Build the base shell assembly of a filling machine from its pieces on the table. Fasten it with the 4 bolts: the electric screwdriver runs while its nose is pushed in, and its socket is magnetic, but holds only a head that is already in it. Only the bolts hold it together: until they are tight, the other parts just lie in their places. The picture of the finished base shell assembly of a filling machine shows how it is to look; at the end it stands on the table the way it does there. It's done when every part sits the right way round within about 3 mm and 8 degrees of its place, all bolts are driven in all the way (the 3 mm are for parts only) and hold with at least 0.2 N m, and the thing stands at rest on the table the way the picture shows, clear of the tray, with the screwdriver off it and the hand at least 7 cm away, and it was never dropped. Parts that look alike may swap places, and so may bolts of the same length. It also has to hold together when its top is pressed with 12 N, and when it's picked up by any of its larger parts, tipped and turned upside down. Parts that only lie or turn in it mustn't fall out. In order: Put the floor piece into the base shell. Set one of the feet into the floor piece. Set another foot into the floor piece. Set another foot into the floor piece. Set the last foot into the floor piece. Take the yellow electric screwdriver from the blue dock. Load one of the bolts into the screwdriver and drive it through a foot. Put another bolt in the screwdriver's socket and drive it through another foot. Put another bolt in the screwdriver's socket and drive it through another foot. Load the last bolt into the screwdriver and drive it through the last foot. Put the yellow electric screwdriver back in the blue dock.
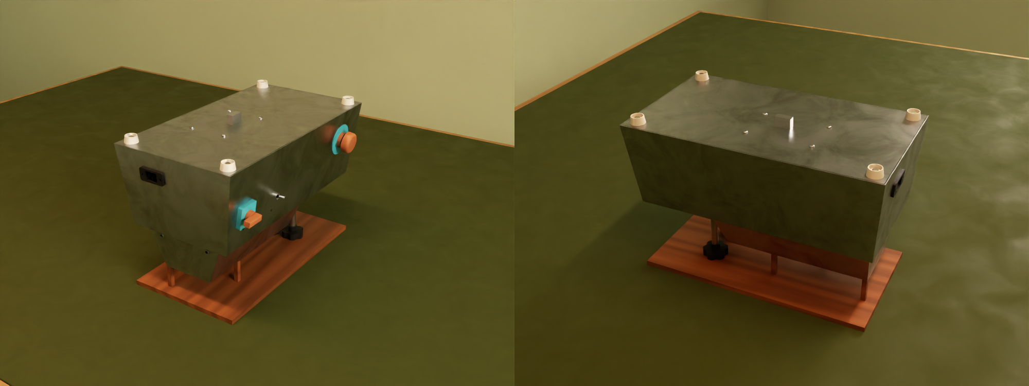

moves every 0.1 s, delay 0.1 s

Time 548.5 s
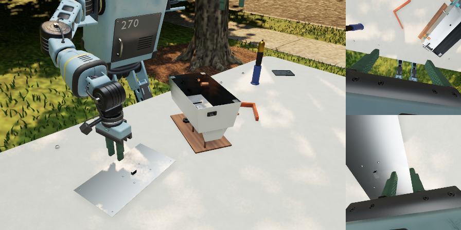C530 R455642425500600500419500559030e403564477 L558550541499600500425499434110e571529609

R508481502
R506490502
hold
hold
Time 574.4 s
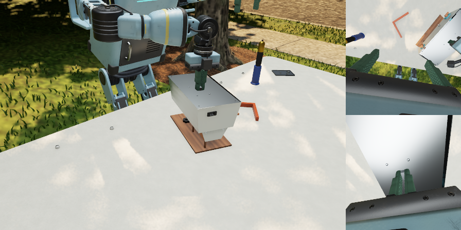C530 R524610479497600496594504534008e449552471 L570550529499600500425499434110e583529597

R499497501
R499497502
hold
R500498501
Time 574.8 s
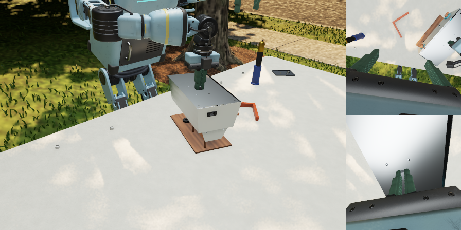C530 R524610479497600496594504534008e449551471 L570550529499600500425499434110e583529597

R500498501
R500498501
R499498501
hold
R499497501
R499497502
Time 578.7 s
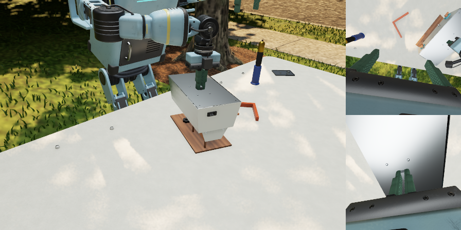C530 R525610480497600496594504534008e450552472 L570550529499600500425499434110e583529597

hold
R501498501
R501498501
R502498501
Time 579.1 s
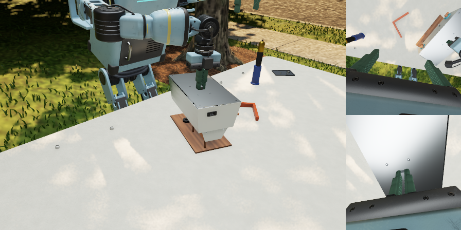C530 R525610480497600496594504533008e450552472 L569550529499600500425500434110e583529597

hold
R500498500499500500500
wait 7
R500498501500499500500
R501499501
R501499501501499499500
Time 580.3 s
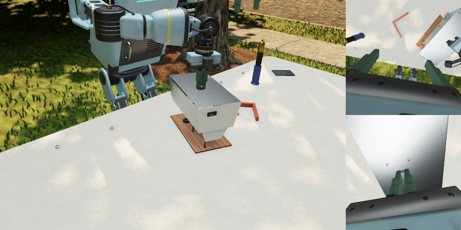C530 R525610480497600496594504533008e450552472 L569550529499600500425500434110e583529597

hold
R501499501501499499500
R501500501502499498500
R501500501
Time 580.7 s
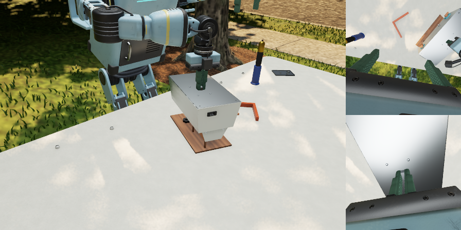C530 R525611480500600497594501533008e448553471 L569550529499600500425499434110e583529597

hold
R501500500
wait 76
R501502501502499500518
hold
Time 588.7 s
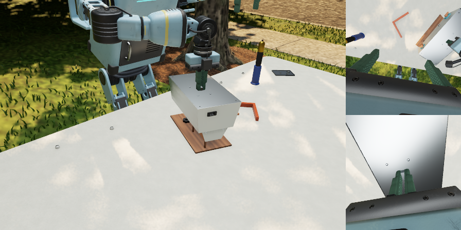C530 R525611480501600497594500533008e448553471 L569550529499600500425500434110e583529597

R500502500
hold
R499498499 L501501504500500500496
R499489500 L504505512e506497515
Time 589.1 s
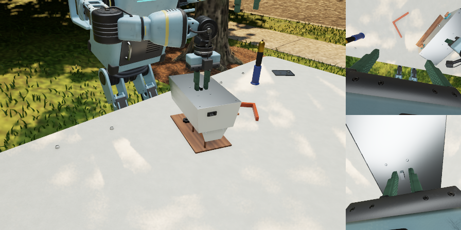C530 R525611480501600499594500534026e448553471 L570550530499600500425499434110e584530598

R494480500500501500500 L509509522500500500492e509493530
R483477498500503500500 L513513534e511492542
R471479495500504500500 L514515541499500500491e510490552
R456495494500504501500 L515522545e509499554
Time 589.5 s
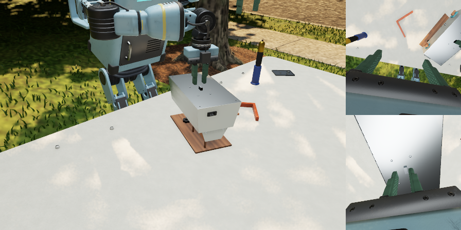C530 R520602480501600499595500531026e441548469 L574555541499600500425500434091e588527615

R451496491500504500500e452500486 L515517546500500500491
R448503491501504501500 L515521546e506514548
R448505490501505501500 L516521546501500501491
R450499488500505500500 L517513546
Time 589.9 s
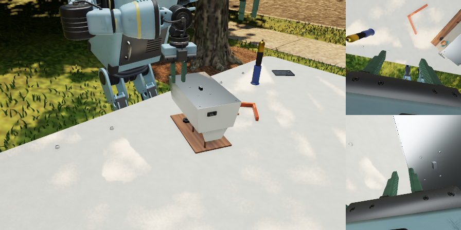C530 R499602476500600499597500525026e419550464 L580564561499600500425499434073e590532638

R449509489501504501500e448501502 L517520547501500500491
R449515490500504500500 L518521546
R450518490500505500500 L518520545500500500491
R451521491501505501500 L516521546
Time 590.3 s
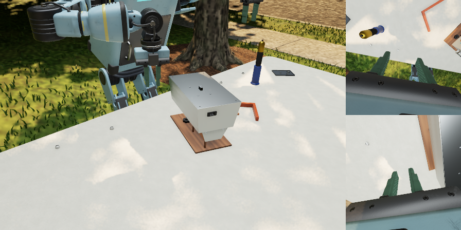C530 R476606471501600499598499519026e396551466 L588572582499600500425499434055e587539659

R453520490500504501500 L516519546500500500492
R454521490500504500500 L517518544
R454522490501505500500 L518519543501500500491
R454522490500505501500 L517521544
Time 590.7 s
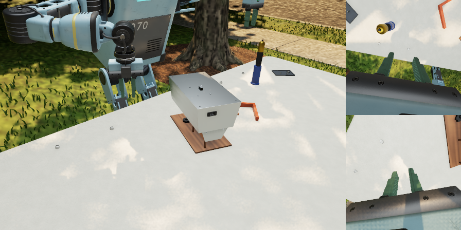C530 R455615467501600500599499512026e376553473 L595581601499600499425498434038e578545677

R454522491500504501500 L515524544501500500493
R452522491500504500500 L513528542e475513529
R452522491500505500500 L511534536500500499497
R452521491500505500500 L511541529
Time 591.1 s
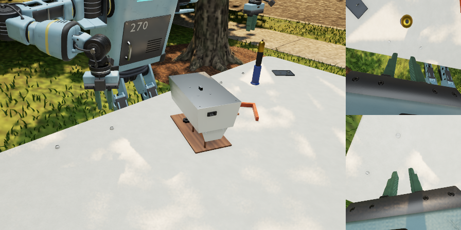C530 R435626463500600500600500505026e360553483 L602593620498600500425499434026e567550690

R453519491500504500500 L510543520
R452521492500504500500 L508549515e493504506
R453521492500505500500 L505550512
R454521492500505500500 L503548511
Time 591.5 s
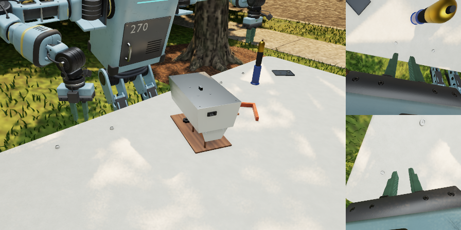C530 R413635460500600500600500498026e349550494 L605614629499600500425499434026e564552693

R459521493500504500500 L503548510
R468524494500503500500 L503551510
R478524495500502501500 L502549509
R490520497 L502542507
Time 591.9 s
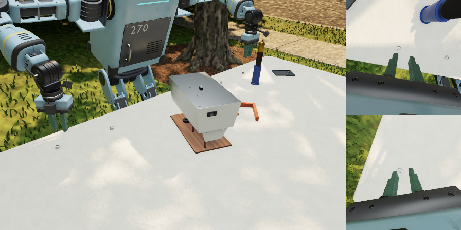C530 R397644457501600500600499492026e347548497 L607635633499600500425499434026e566551691

R498513498500501500500 L501533505
R499506499 L500523502
L500514500
L500506500
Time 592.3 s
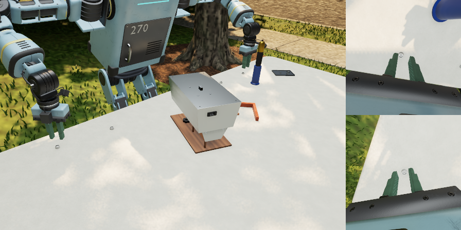C530 R396649456500600501600500491026e348549496 L607648635499600500425499434026e569552688

hold
hold
hold
hold
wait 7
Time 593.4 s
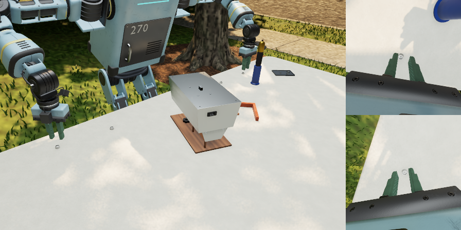C530 R396649456500600500600500491026e348549496 L607649635500600500425499434026e569552688

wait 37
L500501500
L499503501
L498504502
L498504503
L498505504
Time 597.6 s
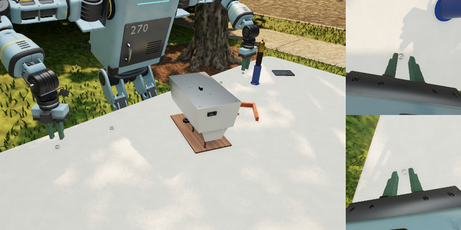C530 R396649456500600500600500491026e348549496 L606651636500600499425499434026e569552688

L499505504
L499504503
L498504503
L498504503
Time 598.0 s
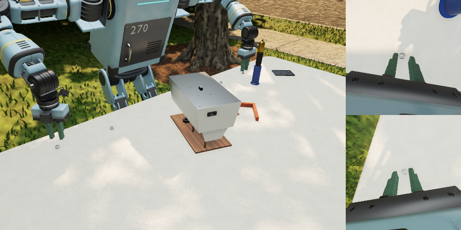C530 R396649456500600500600500491026e348549496 L606653637500600500425499434026e569552688

L498504502
L499505502
L499505502
L499504502500500501500
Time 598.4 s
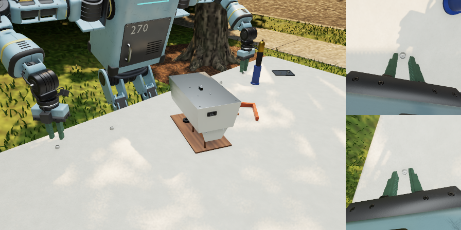C530 R396649456500600500600500491026e348549496 L605655638500600500425499434026e569552688

L500504501
L501504500
L501503499
L501503499
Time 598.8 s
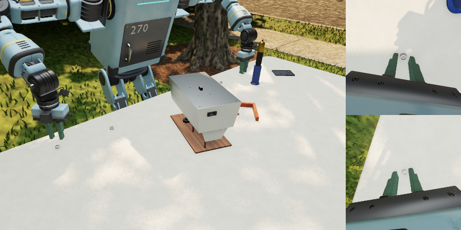C530 R396649456500600500600500491026e348549496 L605656638499600500425499434026e570553687

hold
L501502500
L501502500
L500502500
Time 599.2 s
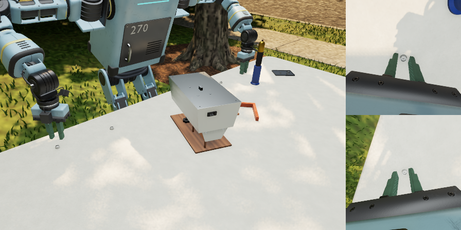C530 R396649456500600500600500491026e348549496 L606657638499600500425499434026e571553686

L500502499
L500502499
L500500500
hold
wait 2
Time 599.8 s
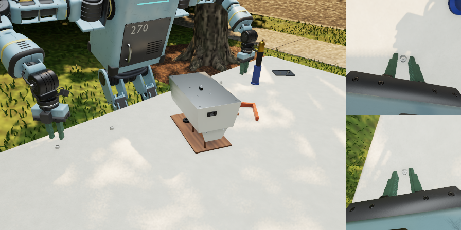C530 R396649456500600500600500491026e348549496 L606658638499600500425499434026e571553686

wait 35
L500499500500500500497
hold
L500500500500500500497
hold
L500500500500500500497
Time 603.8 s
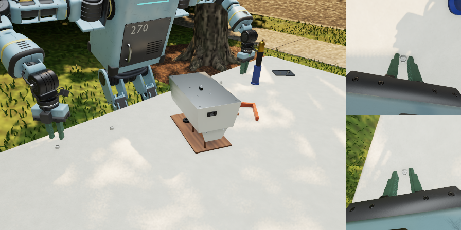C530 R396649456500600500600500491026e348549496 L606657638499600499425499434020e571553686

hold
L500500500500500500497
hold
L500500500500500500497
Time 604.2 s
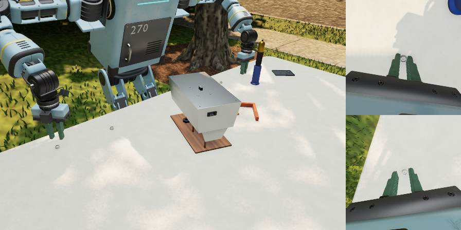C530 R396649456500600500600500491026e348549496 L606657638499600499425499434015e571553686

hold
L500499500500500500497
L500491500
L500481499
L498467496
L496457493
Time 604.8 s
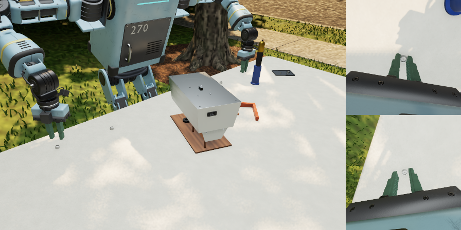C530 R396649456500600500600500491026e348549496 L606651638499600500425499434015e568551689

L493453490
L491452487
L490451484e491499508
L489451483
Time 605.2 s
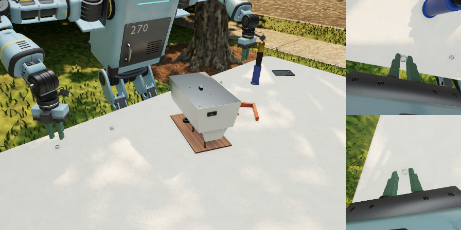C530 R396649456500600500600500491026e348549496 L602630633499600499425499434015e563549694

L490451483
L490452483
L491452483
L491454482
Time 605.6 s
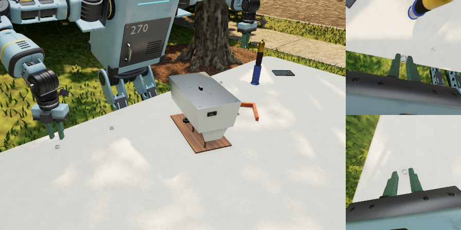C530 R396649456500600500600500491026e348549496 L598609625499600499425499434015e563549694

L488459477
L484467471
L478482465
L474495460
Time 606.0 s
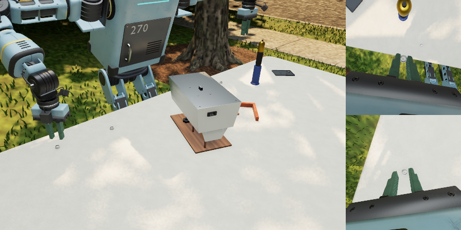C530 R396649456500600500600500491026e348549496 L592592615499600500425499434015e571549686

L472502456
L471503454
L472503454e527499456
L473504455
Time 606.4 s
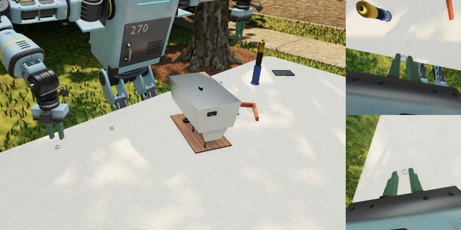C530 R396649456500600500600500491026e348549496 L579593595499600500425499434015e583549669

L474505456
L472507456e519501447
L472504455
L472504455
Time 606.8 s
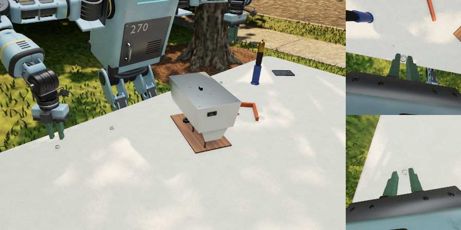C530 R396650456500600501600500491026e348549496 L567595576499600501425500434015e591550645

L472504456
L472506456
L472505455e497499444
L472504455
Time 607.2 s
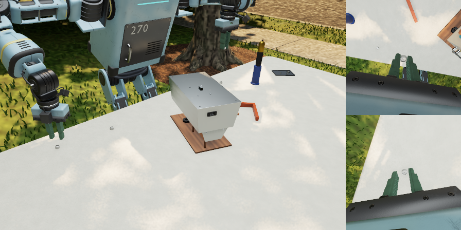C530 R396649456500600500600500491026e348549496 L555597556499600501425500434015e592550620

L473503455
L473504456
L474504456
L474505457e481500454
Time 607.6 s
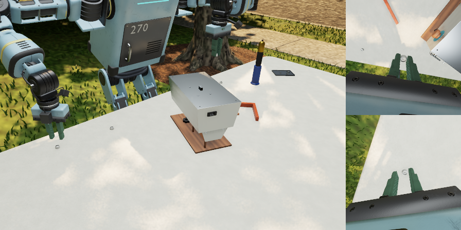C530 R396649456500600501600500491026e348549496 L543599536499600501425500434015e586551597

L476506462
L479506467
L488508479
L495512491
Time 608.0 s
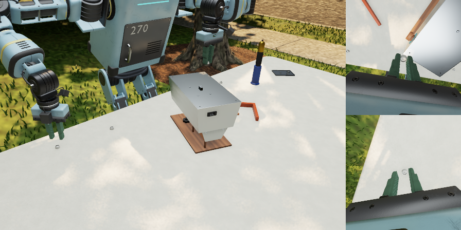C530 R396649456500600500600500491026e348549496 L533601520499600501425500434015e578552582

L499509498
hold
L500500500
hold
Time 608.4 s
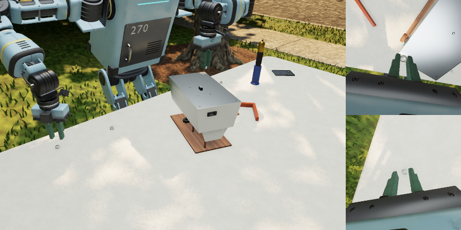C530 R396649456500600500600500491026e348549496 L533605519499600501425500434015e578553582

hold
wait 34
L499502500
L499503501
L498504502
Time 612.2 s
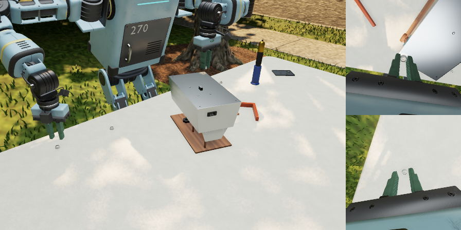C530 R396649456500600500600500491026e348549496 L532605519499600501425500434015e578554582

L498504502
L498504502
L498504501
L498505501
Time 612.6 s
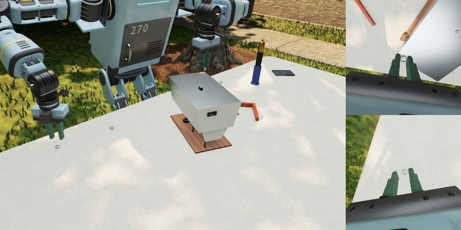C530 R396649456500600500600500491026e348549496 L532607520499600501425500434015e578555582

L497505502500500499500
L498504501
L500503499
L502504499
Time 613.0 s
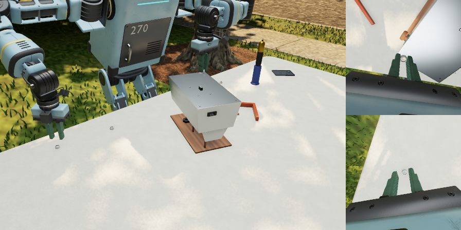C530 R396649456500600500600500491026e348549496 L531609521500600501425500434015e578556582

L502504500
L501503500
hold
L500501499
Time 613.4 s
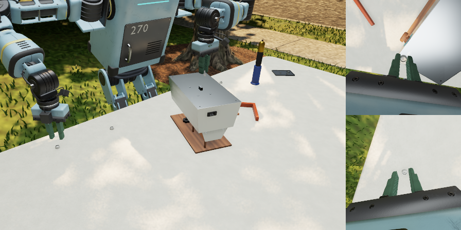C530 R396649456500600500600500491026e348549496 L531610520500600501425500434015e578556582

L501502499
hold
L500500500
hold
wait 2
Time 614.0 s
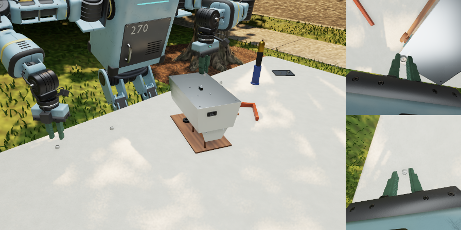C530 R396649456500600500600500491026e348549496 L532610520500600501425500434015e578557582

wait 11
L500500500500500500510
hold
hold
hold
